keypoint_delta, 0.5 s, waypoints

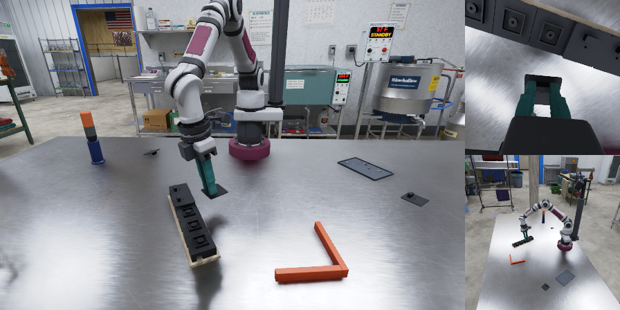R -59 298 488, 14 98 11, -59 -1 81, 17. Camera 1137, 0 40 92, 100 1 0

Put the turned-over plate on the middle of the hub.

R437510466493500492511500492
